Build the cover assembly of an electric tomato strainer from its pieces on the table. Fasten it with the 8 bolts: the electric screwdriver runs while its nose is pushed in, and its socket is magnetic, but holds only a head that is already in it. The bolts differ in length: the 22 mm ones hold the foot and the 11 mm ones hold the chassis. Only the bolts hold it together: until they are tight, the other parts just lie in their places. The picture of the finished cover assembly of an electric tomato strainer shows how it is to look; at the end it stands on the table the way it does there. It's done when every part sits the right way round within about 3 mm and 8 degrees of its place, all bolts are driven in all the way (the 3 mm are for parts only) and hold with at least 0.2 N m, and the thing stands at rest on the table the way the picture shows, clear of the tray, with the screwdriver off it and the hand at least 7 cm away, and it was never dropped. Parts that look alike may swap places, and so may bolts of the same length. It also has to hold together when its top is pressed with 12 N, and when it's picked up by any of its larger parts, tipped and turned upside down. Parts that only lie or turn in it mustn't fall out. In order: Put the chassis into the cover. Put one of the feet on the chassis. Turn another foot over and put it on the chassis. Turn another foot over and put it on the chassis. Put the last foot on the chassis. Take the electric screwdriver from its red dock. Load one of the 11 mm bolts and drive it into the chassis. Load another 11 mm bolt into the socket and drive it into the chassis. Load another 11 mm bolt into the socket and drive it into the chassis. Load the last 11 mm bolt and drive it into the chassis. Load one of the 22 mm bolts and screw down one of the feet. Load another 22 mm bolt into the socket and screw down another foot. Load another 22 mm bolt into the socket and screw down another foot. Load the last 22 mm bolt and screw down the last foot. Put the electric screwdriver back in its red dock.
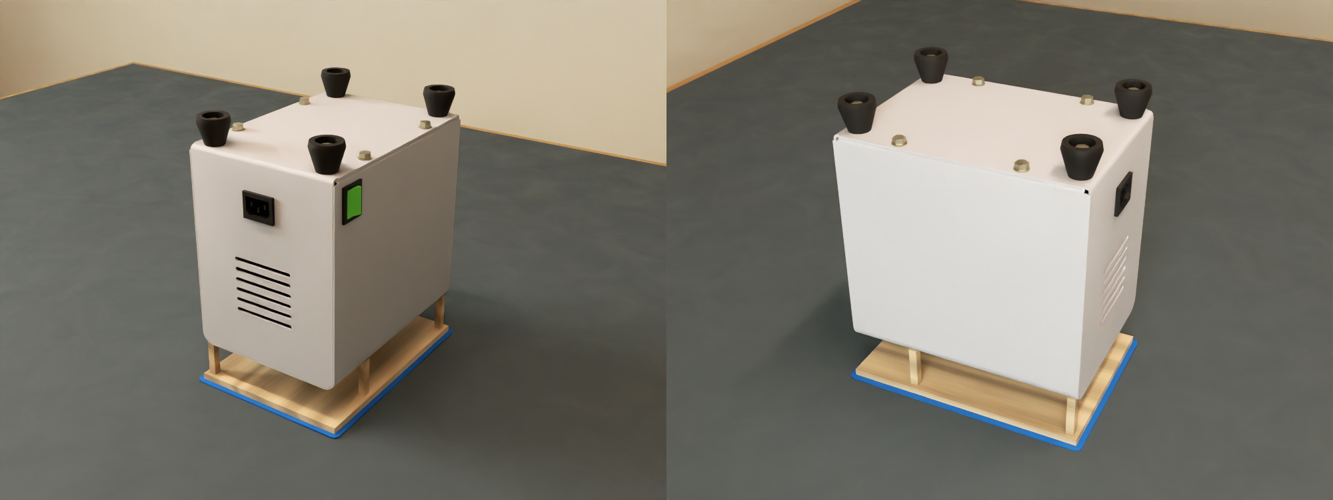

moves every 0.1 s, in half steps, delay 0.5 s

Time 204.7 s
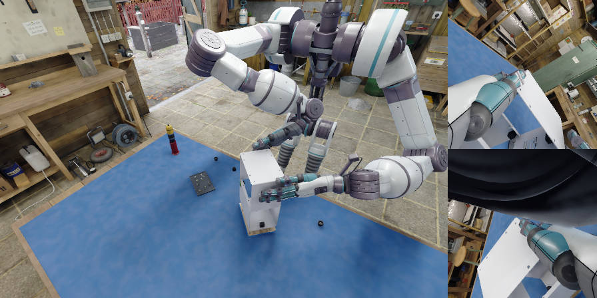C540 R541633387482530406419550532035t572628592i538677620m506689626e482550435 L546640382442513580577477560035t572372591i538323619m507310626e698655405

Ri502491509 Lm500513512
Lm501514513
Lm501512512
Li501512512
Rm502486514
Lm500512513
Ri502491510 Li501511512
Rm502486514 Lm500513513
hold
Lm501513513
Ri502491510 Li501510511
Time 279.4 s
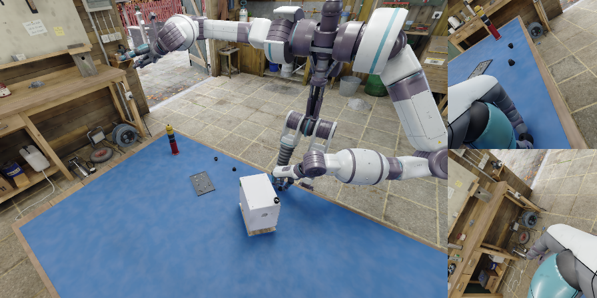C540 R392570491406527478494550586085t521487652i522630653m508554593e462555585 L560707418500600500589500454004t522459653i524426654m509444578e694646390

hold
hold
hold
hold
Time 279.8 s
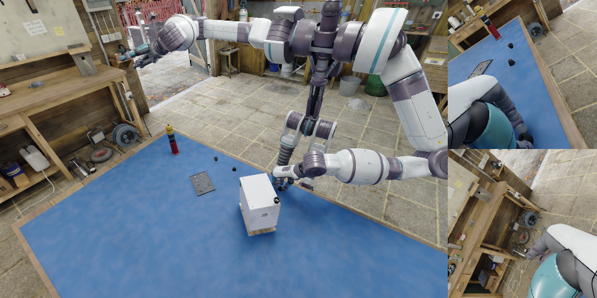C540 R392570491406527478494550586085t521487652i522630653m508554593e462555585 L560707418500600500589500454004t522459653i524426654m509444578e694646390

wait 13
R503502497t500508502i500498501 L500494500
R518508483501492498500t500512502i500495502 L500474500502500501500
R536514465499482496500t500514502i500492502 L500450500506498502500
R552522447497476495500t500513500i500490501 L498430493515498505500
R560530435498470493500t500510500i500490500 L496424486525496508500
R566534429499468491500t500509500i500490500 L493424483532496510500
R569534427497466489500t500509500i500490500 L493428483534496511500
R568536429497466489500t500510500i500490500 L493430483536494511500
R565536432497466491500t500510500i500489500 L495434484536494511500
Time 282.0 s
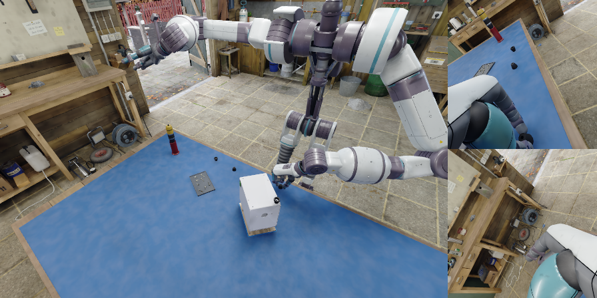C540 R397572486409529470488551585069t522499654i522623655m508554593e462555585 L560699418499600503589502454004t522459653i524426654m509444578e695643387

R561536431497466491500t500509500i500489500 L495436484536496511500
R560534429499466491500t500508500i500489500e490486480 L493436483536496511500
R561530427499468491500t500508500i500489500 L488440477536494511500e503510511
R561526425497468491500t500508500i501489500 L485442474538494512500
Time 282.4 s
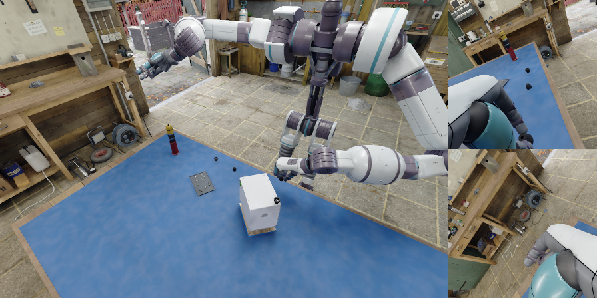C540 R410579471419533452474553581053t522510654i522611655m508554593e461554583 L559685416492597522589516458004t522459653i524426654m509444578e697639384

R563530425497466489500t501507499i501490499m500500498 L483446474538496512500
R566532424499466491500t502521495i503478495m501500496 L481452475536496511500
R564532424499468491500t503534489i505467489 L478458470536494511500
R562530421499468491500t502527492i504474492m500500496 L475462465536494511500t501489497
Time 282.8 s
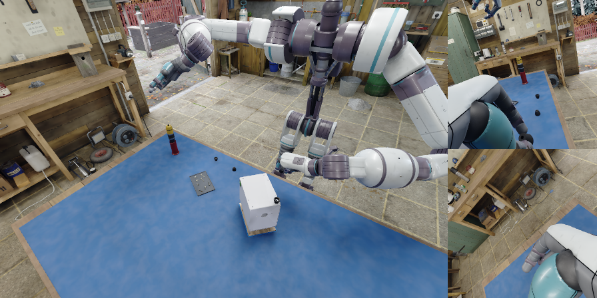C540 R426587454437537432457557570033t522522654i522596655m508554593e458551578 L557668414483586548589535470004t522459653i524426654m509444578e700637383

R566532424499466491500t498485504i497517505m500500503e485482453 L475466461536496511500
R571534428497466491500m500500503 L471470459536496511500
R573532433497468491500i497520505 L467474458536494511500
R572534437499468491500m500500502e486490450 L463480457536494511500
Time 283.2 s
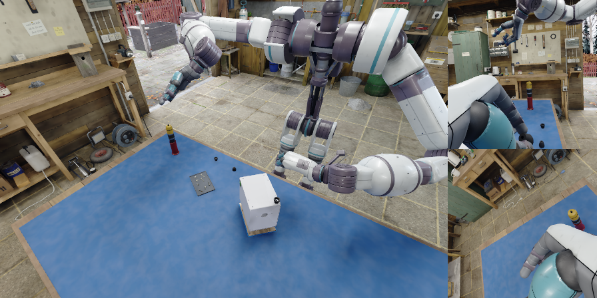C540 R441594437456539419446561558008t523537651i524577652m509554590e454548569 L553656409474569568586548484003t522459653i524427654m509444578e697641387

R574530437499468491500 L462482453534494511500
R577528440497468491500 L460484446534494511500
R581532448497468491500e488496450 L460488446534496511500e441532515
R583532455499468491500 L460484448534494511500
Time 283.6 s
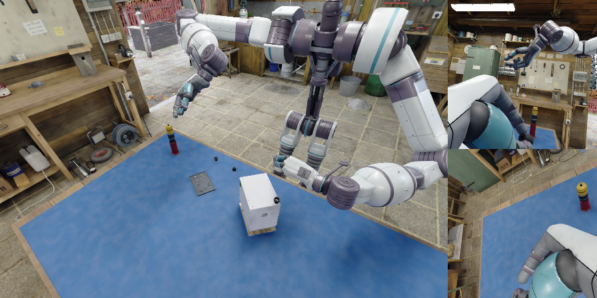C540 R456601420479540411438565544015t522533653i523584655m509554592e451545558 L547648401467546582582557501003t522459653i524426654m509444578e689649391

R587532462499468491500 L459484451534494511500
R592534468497470491500e492506451 L458482453536494511500e426534535
R592534466496470492500 L457478457536494511500e416542553
R592532462498470493500 L459476462534494511500e414542561
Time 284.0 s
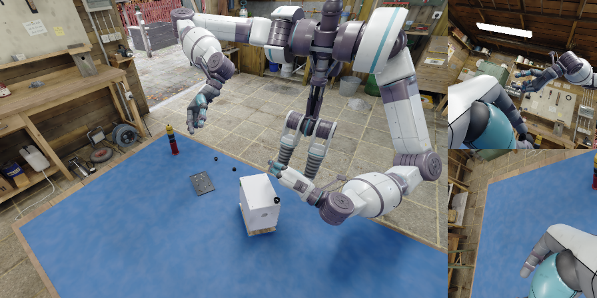C540 R474608407502539408434570528021t521529653i523587655m509554593e448543546 L539643390461520590577561520003t522459653i524426654m509444578e677657395

R585534457498472493500 L463472463532494510500e421534557
R571528453498478493500 L468466467531496510500e427526553
R549522457499486496500 L478470476523496507500
R528516465 L485480487516496503500
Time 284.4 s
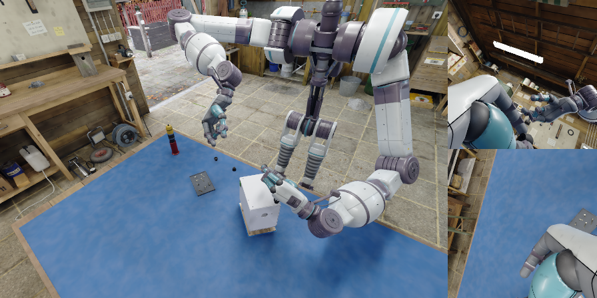C540 R494615398524537410434574513021t521529653i523587655m509554593e446544534 L530637380457493590571560538003t522459653i524427654m509444578e661664402

R510508480 L494490494510498501500
L498496499504500501500
hold
L499500502
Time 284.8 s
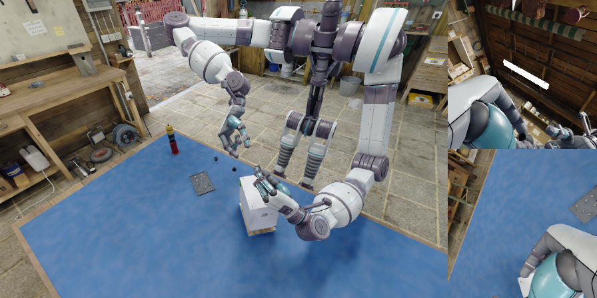C540 R512621389541534416437577500021t521529653i523587655m509554593e445546519 L522630372456470585565554553003t522459653i524427654m509444578e646669412

hold
hold
hold
hold
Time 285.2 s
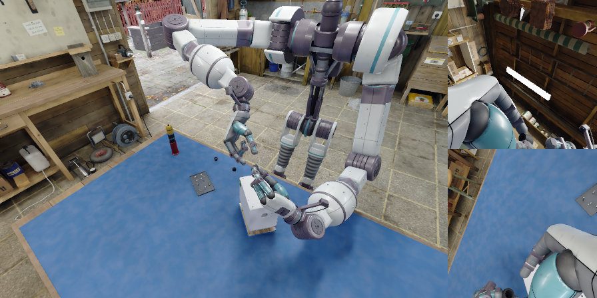C540 R514623386543534416437577499021t521529653i523587655m509554593e445547515 L521628370456465582564552557003t522459653i524427654m509444578e645670413

hold
hold
hold
hold
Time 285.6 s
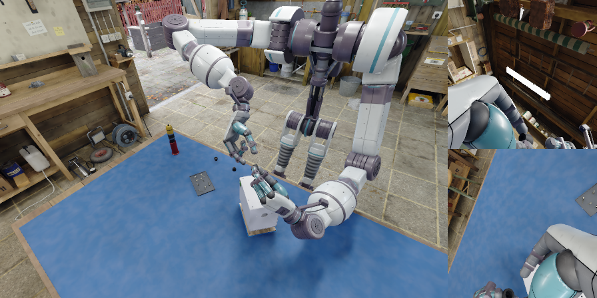C540 R514623386543534416437577499021t521529653i523587655m509554593e445547515 L521628370456465582564552557003t522459653i524427654m509444578e645670413

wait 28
R504502493
R513506479
R520510471
R518510470e505506458
R514508475498500499500
R510508480
R507508485
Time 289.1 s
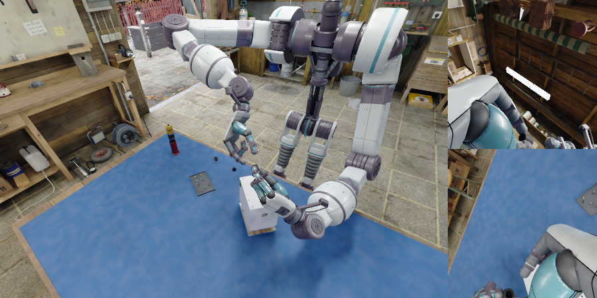C540 R514623385543534416437577499021t521529653i523587655m509554593e445547515 L521628371456465582564552557003t522459653i524427654m509444578e645670413

hold
hold
Rt500502500i500498500
Rt500506500i500494500
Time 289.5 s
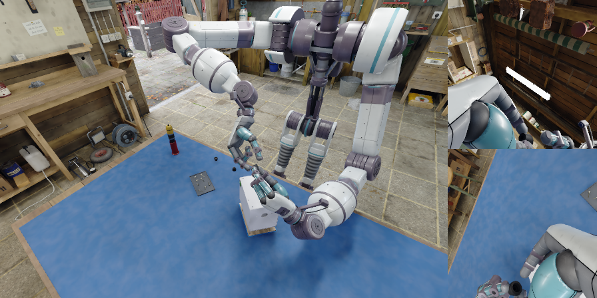C540 R518625379543534416437577499021t521529653i523587655m509554593e446549506 L521628370456465582564552557003t522459653i524427654m509444578e645670413

Rt500509500i501491500
Rt500511500i501489500
Rt500504500i501494500
Rt500504500i500499500
Rt500503499i501495499m500500499
